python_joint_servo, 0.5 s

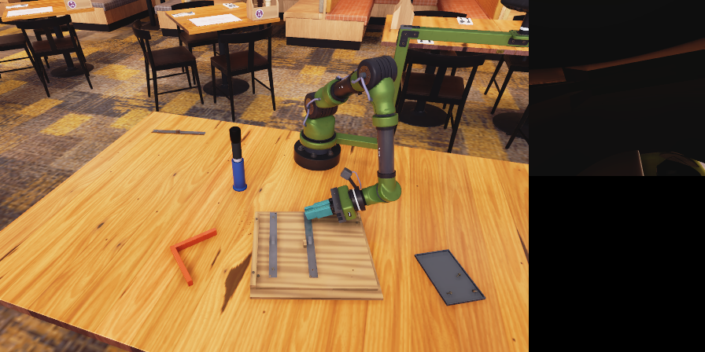R joints -40 47 1 115 -89 92 -44, 338 46 39, 27 -89 -37, 96 29 0, 6. Camera 1059 164 720, -75 -26 -60, -31 95 -2
arm.servo_j([-0.702, 0.828, 0.010, 2.001, -1.546, 1.602, -0.771])
arm.gripper.move(0.006)

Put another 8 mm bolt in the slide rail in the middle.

arm.servo_j([-0.702, 0.837, 0.010, 1.998, -1.546, 1.599, -0.765])
arm.gripper.move(0.000)
